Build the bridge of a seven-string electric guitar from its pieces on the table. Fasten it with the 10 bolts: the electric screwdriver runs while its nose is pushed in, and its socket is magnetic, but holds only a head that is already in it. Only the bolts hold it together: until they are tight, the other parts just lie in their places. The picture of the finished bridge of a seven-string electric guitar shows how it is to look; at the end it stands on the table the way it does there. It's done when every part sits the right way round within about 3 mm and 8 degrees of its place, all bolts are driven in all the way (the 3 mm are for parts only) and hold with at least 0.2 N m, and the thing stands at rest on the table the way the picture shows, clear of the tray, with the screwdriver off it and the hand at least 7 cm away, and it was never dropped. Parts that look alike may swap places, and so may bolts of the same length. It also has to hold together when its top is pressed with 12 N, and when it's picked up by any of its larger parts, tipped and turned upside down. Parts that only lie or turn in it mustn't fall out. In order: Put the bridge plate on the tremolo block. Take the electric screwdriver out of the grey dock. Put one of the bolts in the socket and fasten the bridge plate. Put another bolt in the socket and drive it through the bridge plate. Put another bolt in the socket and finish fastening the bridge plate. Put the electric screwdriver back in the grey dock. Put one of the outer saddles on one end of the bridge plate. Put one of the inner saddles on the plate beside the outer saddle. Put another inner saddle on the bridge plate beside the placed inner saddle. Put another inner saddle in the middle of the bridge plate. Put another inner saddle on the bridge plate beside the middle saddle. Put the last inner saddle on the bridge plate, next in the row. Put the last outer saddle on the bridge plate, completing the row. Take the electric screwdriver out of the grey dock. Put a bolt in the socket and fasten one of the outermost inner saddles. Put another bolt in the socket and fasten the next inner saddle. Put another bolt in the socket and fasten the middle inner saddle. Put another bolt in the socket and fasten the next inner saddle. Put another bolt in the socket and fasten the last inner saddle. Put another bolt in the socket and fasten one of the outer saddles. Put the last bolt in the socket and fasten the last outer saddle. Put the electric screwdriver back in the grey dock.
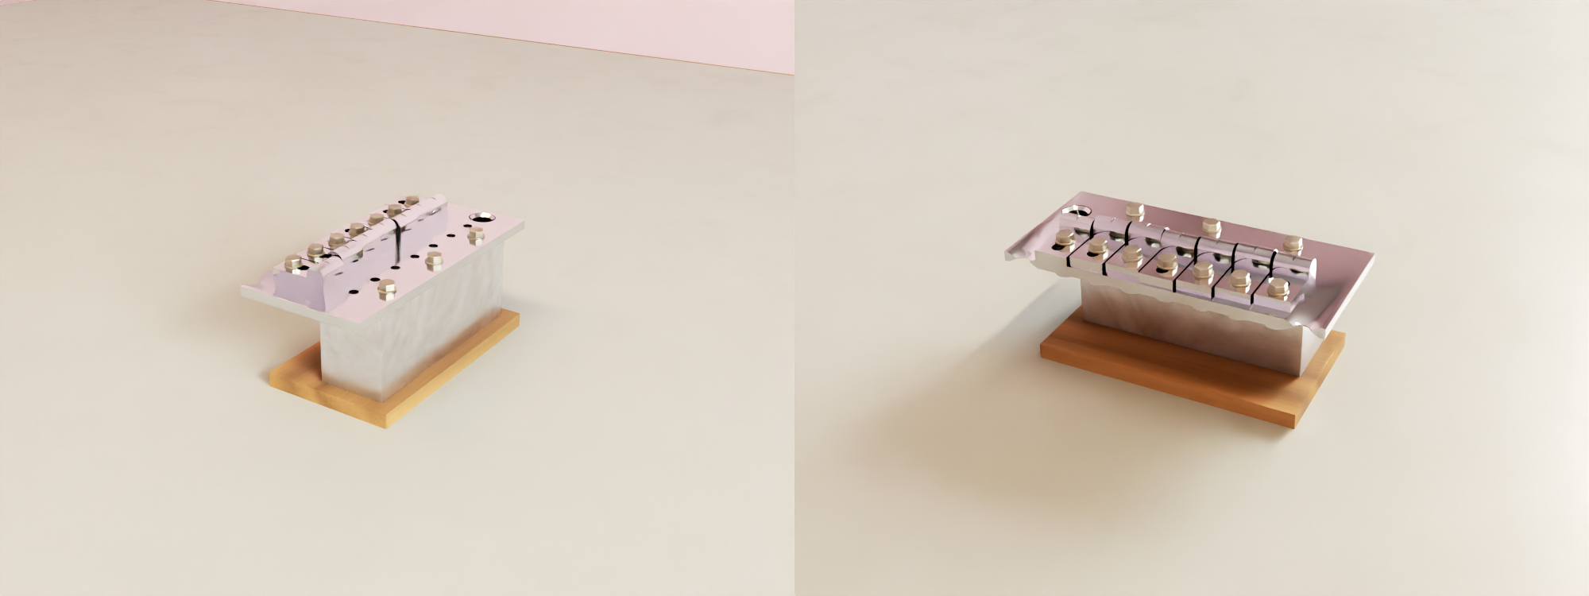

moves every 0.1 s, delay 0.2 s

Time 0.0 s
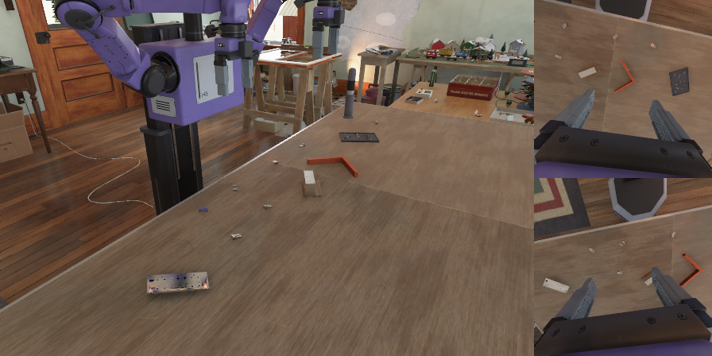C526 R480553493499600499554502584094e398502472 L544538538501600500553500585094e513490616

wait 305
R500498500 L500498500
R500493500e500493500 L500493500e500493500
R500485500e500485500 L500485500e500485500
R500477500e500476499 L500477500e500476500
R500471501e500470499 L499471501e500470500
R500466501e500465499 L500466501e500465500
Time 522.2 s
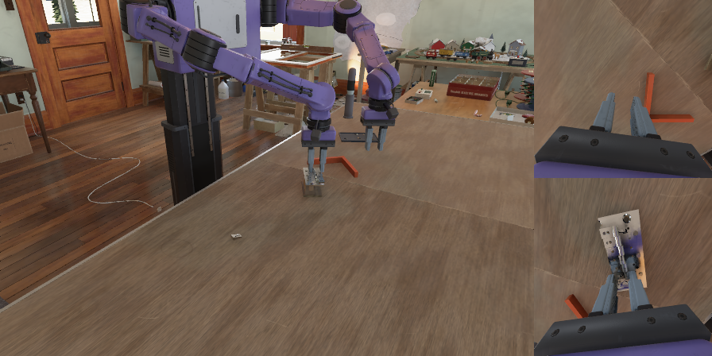C526 R537616505502600499400502503023e462530490 L584608525500600501400500501029e569516597

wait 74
R499502500501500501514
R499502500501500501506
hold
R499503500500500500500
hold
hold
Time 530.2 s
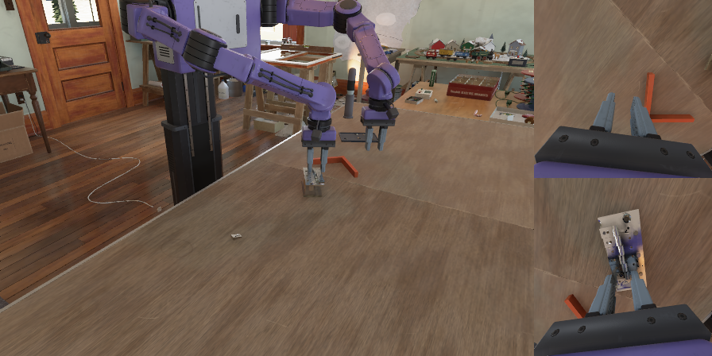C526 R537616505501600499400501503029e462530490 L584608525500600501400500501029e569516598

R499501500
R499492501500501500500
R498481499501503500500
R489478487502508499500
R478484472504513498500
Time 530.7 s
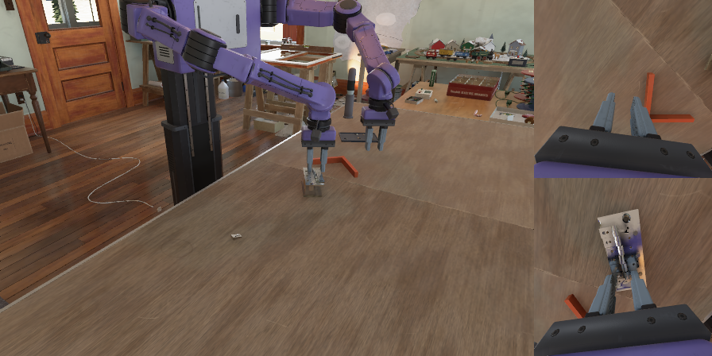C526 R537615505501600499400501504029e461528488 L584608525500600501400500501029e569516597

R469493460506516497500
R467498455507518496500
R464502455506518496500
R464503456506518497497
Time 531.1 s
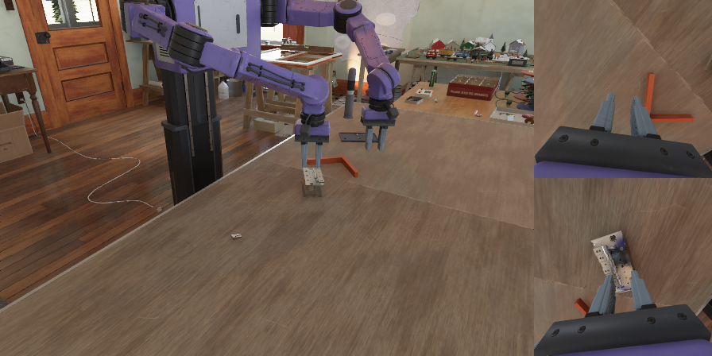C526 R529609495505600504402504520029e448526477 L584608525500600501400500501029e569516598

R463502456506518497500
R464502456506518497500
R465503455506518496500
R465504455506518496500
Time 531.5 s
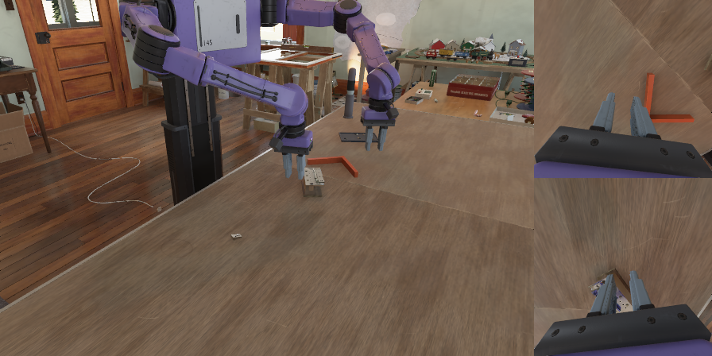C526 R516610478511599510410506542026e431527469 L584608525500600501400500501029e569516598

R464505455506519497500
R464506455506519497500
R465506455506518497500
R465505455506518496500
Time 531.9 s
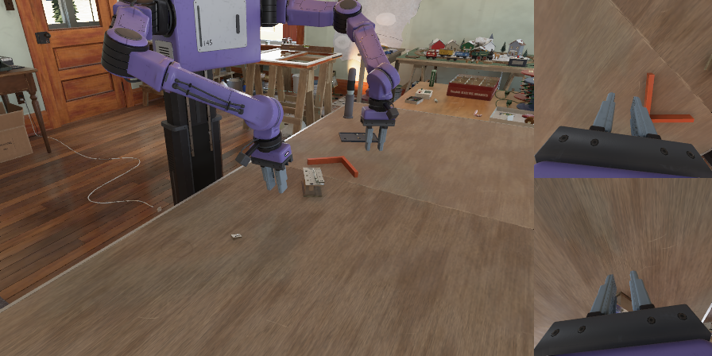C526 R504611464518598514420506560026e419528466 L584608525500600501400500501029e569516598

R466505456506518496500
R467506456506518496500
R472508462505516497500
R477510469504513498500
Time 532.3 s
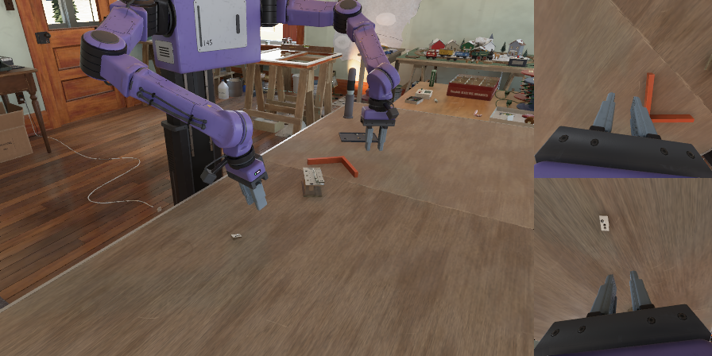C526 R490614445526595516439503579026e405529466 L584608525500600501400500501029e569516598

R486514481503509499500
R493516491
R498513498
hold
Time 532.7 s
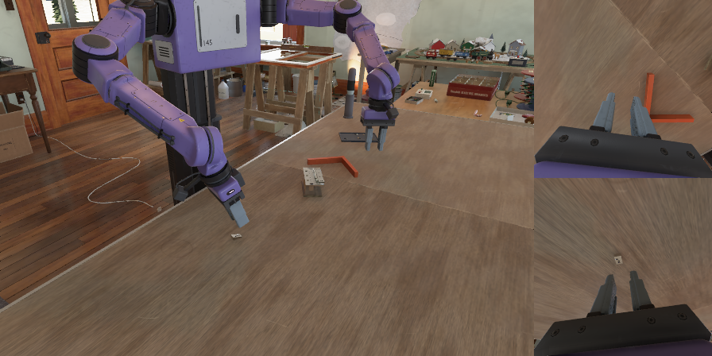C526 R483618434531593517452500588026e404532467 L584608525500600501400500501029e569516598

hold
hold
hold
R500500500
hold
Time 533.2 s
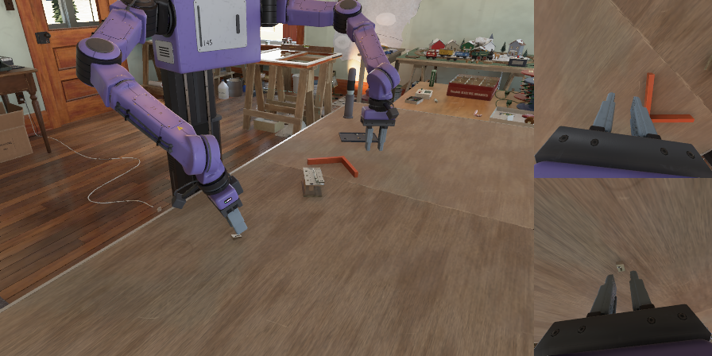C526 R482620434531593517452500588026e405533467 L584608525500600501400500501029e569516597

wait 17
R500501500
R500503500
R500505500500501499500
R500506500
R500506500
R500506500
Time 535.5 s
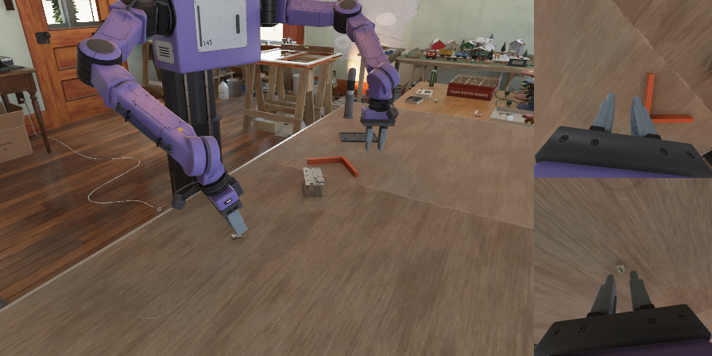C526 R482621434532593517452500588026e405533467 L584608525500600501400500501029e569516597

R500506499
R501507500500501500500
R501507500
R500506500
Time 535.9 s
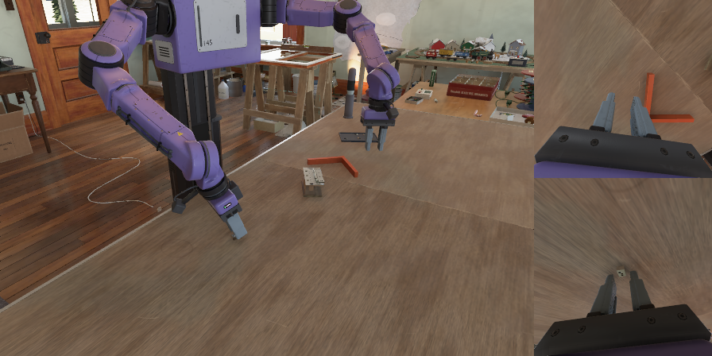C526 R482624434532593517453500588026e406535468 L584608525500600501400500501029e569516597

R500504500
R500503500
R500502500
R500500500
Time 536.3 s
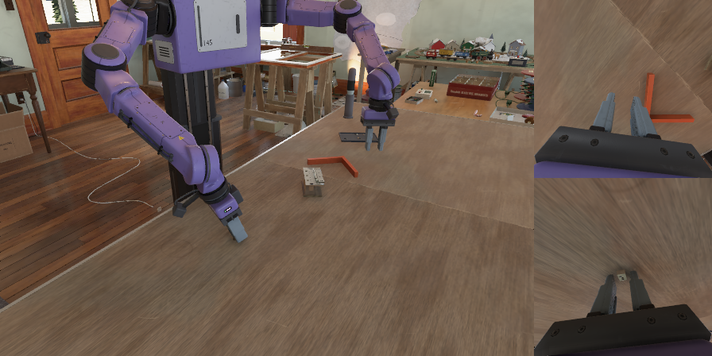C526 R482626434532593516454500589026e407536468 L584608525500600501400500501029e569516597

hold
hold
hold
hold
